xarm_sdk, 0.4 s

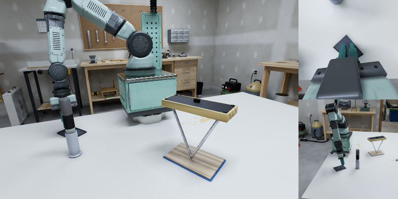R 74 -386 64, 17 2 -98, 12 -99 0, 13. Camera 816 -258 370, -91 30 -30, 33 94 -4
arm.set_servo_cartesian([74.2, -386.0, 63.6, -179.9, -9.9, 7.1])
arm.set_gripper_position(114)

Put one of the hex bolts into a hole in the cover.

arm.set_servo_cartesian([75.9, -374.5, 52.2, -179.9, -13.8, 30.6])
